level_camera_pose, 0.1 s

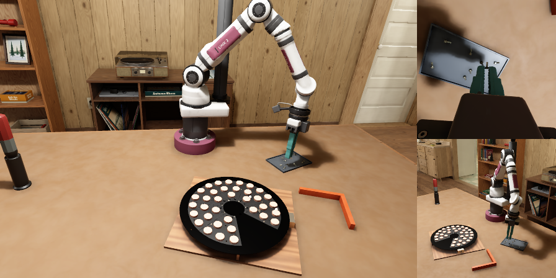R 312 468 819, -6 99 -9, -64 -11 -76, 6. Camera 520, 2 46 89, 100 -4 0
R578617455494599491436489424006

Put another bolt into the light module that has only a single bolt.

R570615447476596488452477415000
